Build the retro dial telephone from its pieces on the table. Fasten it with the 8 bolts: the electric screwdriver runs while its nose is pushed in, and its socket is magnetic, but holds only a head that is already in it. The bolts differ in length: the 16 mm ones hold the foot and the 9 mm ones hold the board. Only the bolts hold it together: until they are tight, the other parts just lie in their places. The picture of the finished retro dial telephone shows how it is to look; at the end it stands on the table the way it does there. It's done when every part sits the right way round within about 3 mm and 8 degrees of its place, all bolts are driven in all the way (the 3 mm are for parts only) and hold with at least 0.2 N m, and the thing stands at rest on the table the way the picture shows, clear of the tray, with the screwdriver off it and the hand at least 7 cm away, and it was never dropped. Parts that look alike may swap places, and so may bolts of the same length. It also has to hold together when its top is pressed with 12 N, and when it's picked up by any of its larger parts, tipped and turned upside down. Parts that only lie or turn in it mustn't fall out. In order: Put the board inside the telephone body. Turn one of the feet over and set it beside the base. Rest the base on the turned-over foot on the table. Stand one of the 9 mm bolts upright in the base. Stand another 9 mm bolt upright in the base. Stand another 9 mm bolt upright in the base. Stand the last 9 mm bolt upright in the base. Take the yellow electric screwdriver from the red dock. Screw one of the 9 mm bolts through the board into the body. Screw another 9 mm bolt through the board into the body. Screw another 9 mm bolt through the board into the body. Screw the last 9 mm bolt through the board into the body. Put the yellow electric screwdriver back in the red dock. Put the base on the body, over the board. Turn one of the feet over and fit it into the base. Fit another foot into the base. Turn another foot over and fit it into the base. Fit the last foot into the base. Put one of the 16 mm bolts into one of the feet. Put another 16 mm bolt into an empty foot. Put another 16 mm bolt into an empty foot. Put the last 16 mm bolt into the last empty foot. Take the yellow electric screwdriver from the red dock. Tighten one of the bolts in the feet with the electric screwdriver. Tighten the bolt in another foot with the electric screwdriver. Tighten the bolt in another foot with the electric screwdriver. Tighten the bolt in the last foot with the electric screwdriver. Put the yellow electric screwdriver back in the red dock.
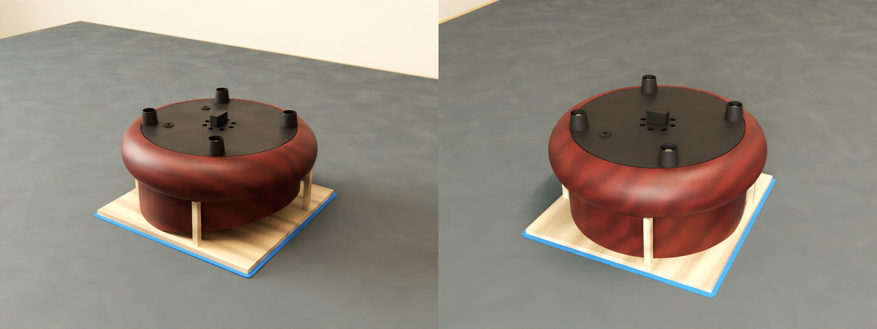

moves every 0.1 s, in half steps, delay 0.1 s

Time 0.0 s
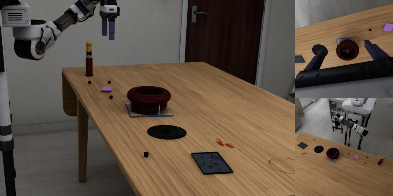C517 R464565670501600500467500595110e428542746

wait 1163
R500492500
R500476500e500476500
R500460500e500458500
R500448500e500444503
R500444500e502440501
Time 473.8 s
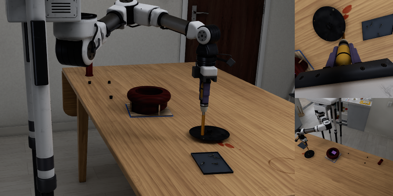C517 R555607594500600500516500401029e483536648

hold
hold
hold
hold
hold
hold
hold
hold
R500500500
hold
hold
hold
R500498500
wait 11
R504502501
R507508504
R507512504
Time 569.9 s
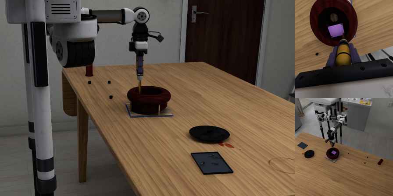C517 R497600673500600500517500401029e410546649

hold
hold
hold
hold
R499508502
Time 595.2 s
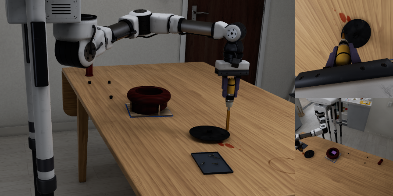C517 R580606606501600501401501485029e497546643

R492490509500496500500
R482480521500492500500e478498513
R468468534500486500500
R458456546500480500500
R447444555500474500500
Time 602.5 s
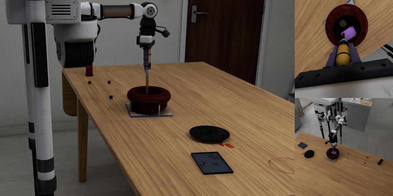C517 R505597688500600500482500402029e422542653

R501508508
R500506503
hold
hold
R500498500
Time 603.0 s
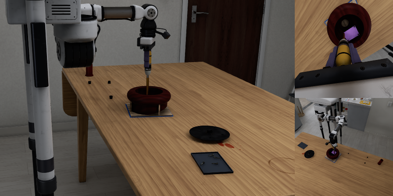C517 R505598690500600500482500402029e422543653

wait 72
R499498502
R497498500
hold
hold
hold
hold
hold
hold
hold
hold
hold
R500500500
R502502501
R502504501
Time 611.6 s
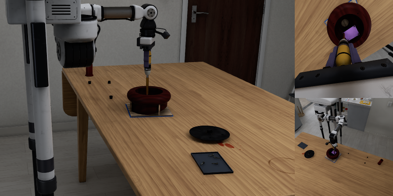C517 R505598690500600500482500402029e422543653

R500506500
R500506500
R500506500
R500504500
R500498500
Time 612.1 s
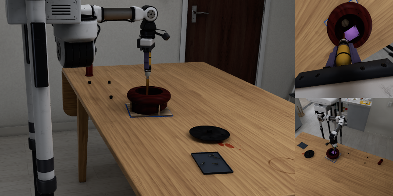C517 R505600690500600500482500402029e422543653

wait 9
R500500500
hold
R501502498
hold
hold
R498502499500500500500
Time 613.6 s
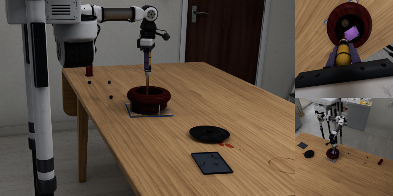C517 R505600690500600501482500402029e422543653

hold
hold
R500500500
hold
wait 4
Re501492498
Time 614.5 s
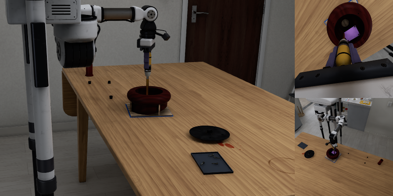C517 R505600690500600501482501402029e422543653

hold
hold
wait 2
R501500498
hold
hold
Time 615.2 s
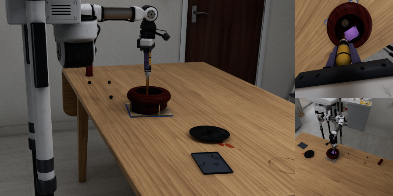C517 R505600690500600501482501402029e422542653

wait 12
R502500501
R502502501
R502504501
R502506501
R502508501
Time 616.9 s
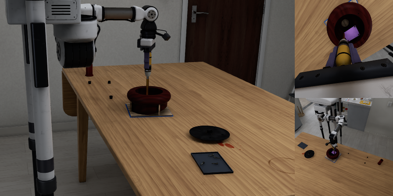C517 R505600690500600500482500402029e423542653

hold
R500508500
hold
R502508501
hold
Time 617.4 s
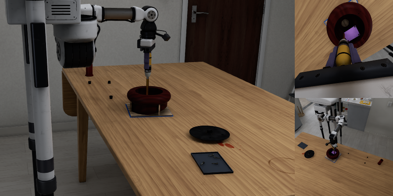C517 R505600690500600500482500402029e423542653

hold
hold
hold
hold
hold
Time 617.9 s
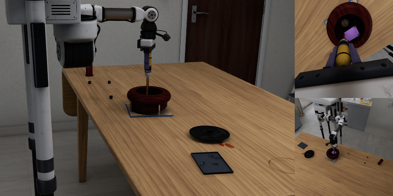C517 R505600690499600500482500402029e423542653

R502508501
hold
hold
hold
R501508498
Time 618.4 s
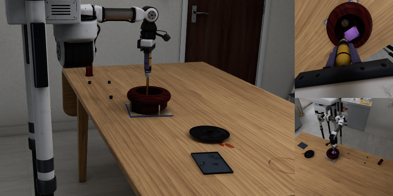C517 R505601690499600500482500402029e423542653

hold
hold
hold
R502508501
hold
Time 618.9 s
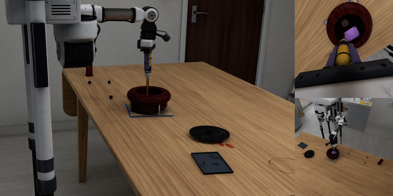C517 R505601690499600500482500402029e423543653

hold
hold
hold
R502508501
hold
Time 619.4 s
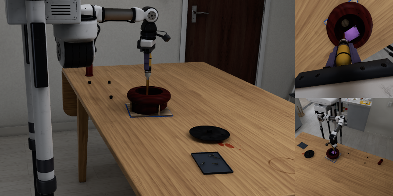C517 R505601690499600500482500402029e423543653

hold
hold
hold
hold
hold
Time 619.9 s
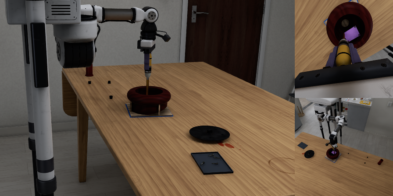C517 R505601690499600500483500402029e423543653

R502508501
hold
hold
R500510500
hold
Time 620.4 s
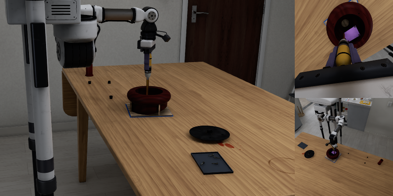C517 R505601690499600500482500402029e423543653

R502508501
hold
hold
R502510501
hold
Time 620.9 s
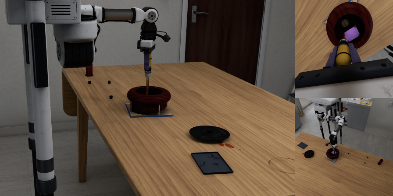C517 R505601690499600500482500402029e423543653

hold
hold
hold
hold
hold
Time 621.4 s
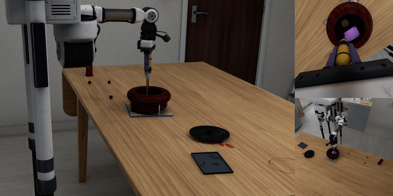C517 R505602690499600500482500402029e423543653

R502510501
hold
R500512500
hold
hold
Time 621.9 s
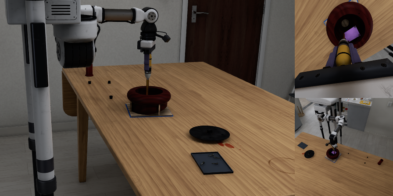C517 R505602690500600500482500402029e423543653

hold
hold
hold
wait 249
R502508501
R502502501
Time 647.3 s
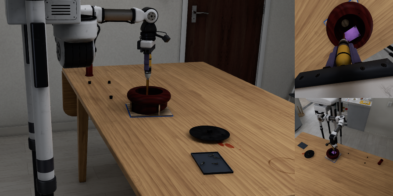C517 R505602690500600500482500402029e423543653

R500496500
R500490500
R500482500
R500462500
R500446500
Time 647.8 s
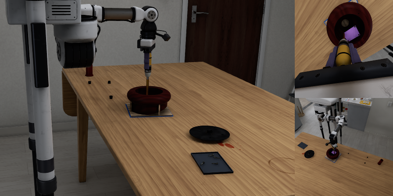C517 R505599690500600500482500402029e423541653

R500436500
R500434500
R500448500
R500470500
R500488500
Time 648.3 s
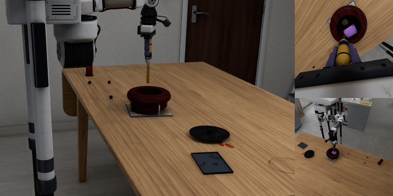C517 R505584690500600500482500402029e424534651

R500496500
hold
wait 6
B500503500
B500506500
B500510500
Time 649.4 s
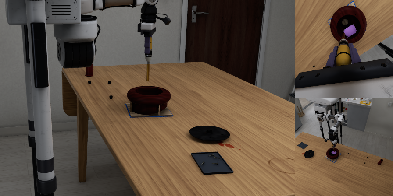C517 R505583690500600501482501402029e423534652

B500513500
B500516500
B501519500
B501522500
B500524499
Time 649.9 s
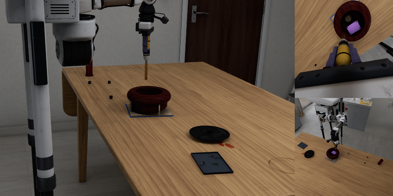C517 R503583698500600501482501402029e421534661

B500527499
B500530500
B501533500
B501535500
B501536499
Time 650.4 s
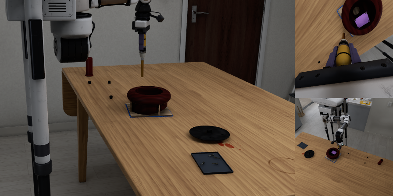C517 R498583713500600500482500402029e416534676

B500538499
B500540499
B501542500
B501543500
B501544500
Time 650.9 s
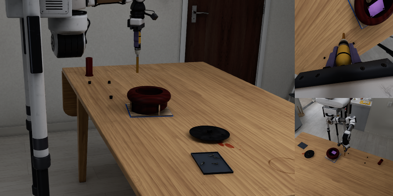C517 R491583733500600500482500402029e409534697

B501545499
B501546499
B501546499
B500546500
B500546500
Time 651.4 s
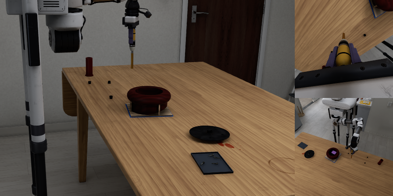C517 R484583755500600500481500402029e402534720

B501546500
B501546499
B501545499
B501543499
B501542500
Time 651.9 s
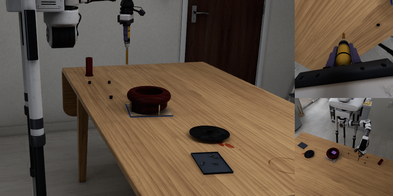C517 R477583778500600500481500402029e394534743

B500541500
B500540500
B501538500
B501535499
B501533499
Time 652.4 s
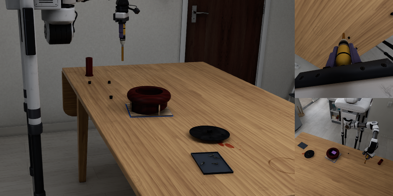C517 R470583799500600500481500402029e388534762

B500531500
B500529500
B500526500
B501523499
B501520500
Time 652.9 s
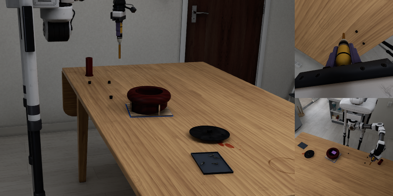C517 R466583813500600500481500402029e383534776

B500517500
B500514500
B500510500
B500507500
B500504500
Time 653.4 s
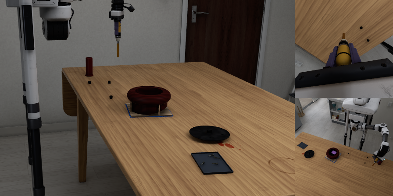C517 R463583820500600500481500402029e381534783

hold
hold
hold
hold
hold
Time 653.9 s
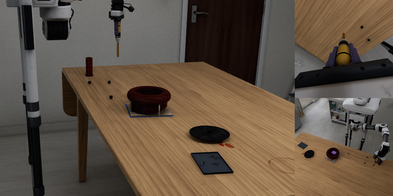C517 R463583821500600500481500402029e381534783

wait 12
R494498500
R483498504
R464498511
R442496518
R422494523
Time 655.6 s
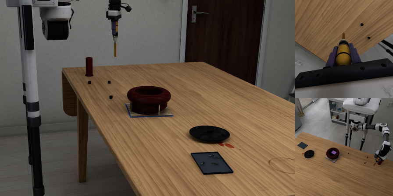C517 R456583823500600501481501402029e376534781

R407496528
R399496532
R396494532
R400494530
R411498526500498500500
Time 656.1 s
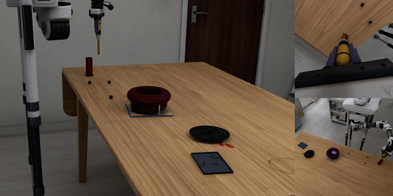C517 R430582830500600500481500402029e360536774

R435504520
R465514512
R488516505
R497510500
hold
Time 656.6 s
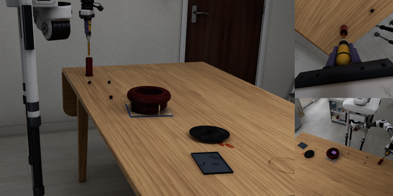C517 R421585833500600500482500402029e355538772

hold
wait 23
R500500500
R500508500
R501522498
R503536500
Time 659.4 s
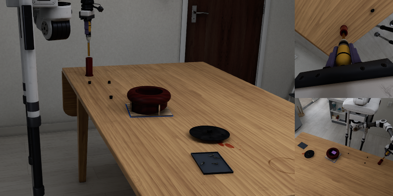C517 R421587833500600500482500402029e355539772

R502548501
R500554503
R499556502
R500552500
R500548497
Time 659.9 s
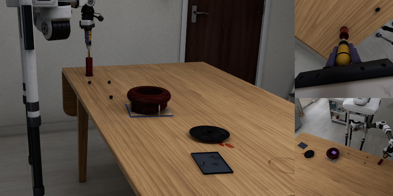C517 R421601834500600500482500402029e353546773

R500536497
R501522498
R501508498
hold
hold
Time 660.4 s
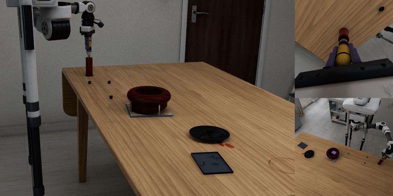C517 R421607833500600500482500402029e353548773

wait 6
R500502500
R500504500
R500508500
R500508500
R500510500
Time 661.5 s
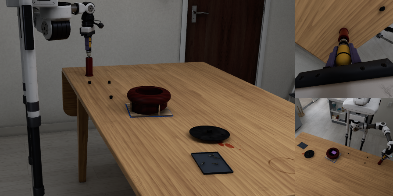C517 R421609833500600500482500402029e353549773

R502510501
R502510501
R500508500
R500508497
R500508497
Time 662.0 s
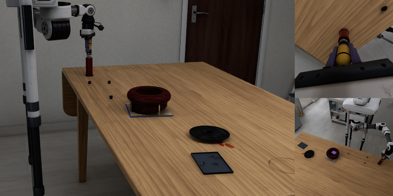C517 R421612833500600500482500402029e353550773

R501508498
R500506500
R500504500
hold
hold
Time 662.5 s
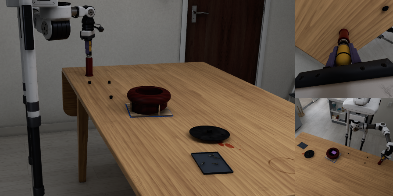C517 R421613833500600501482501402029e353551773

hold
hold
hold
hold
hold
R501500498500500500517
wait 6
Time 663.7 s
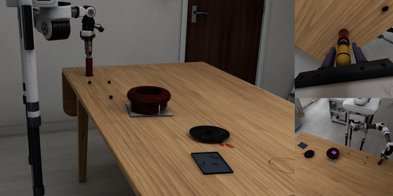C517 R421613833500600501482501402046e353551773

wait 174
R499498502
R499490502
R499476502
R500458500
R498442499
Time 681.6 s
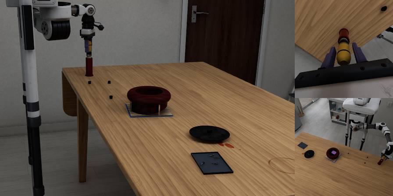C517 R421608833500600501482501402046e353549773

R498430499
R500424500
R502428501
R502442501
R502460501
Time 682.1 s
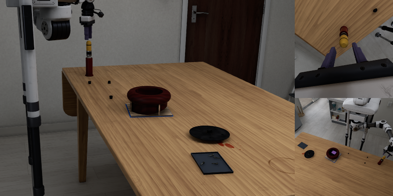C517 R421590833500600501482501402046e354540772

R499478502
hold
R500498500
hold
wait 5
B500498500
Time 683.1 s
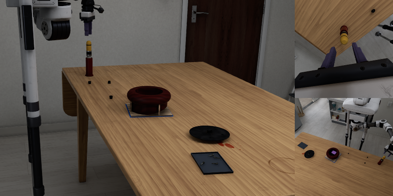C517 R421587833500600501482501402046e355538772

B500496500
B500492500
B500489500
B500485500
B500483500
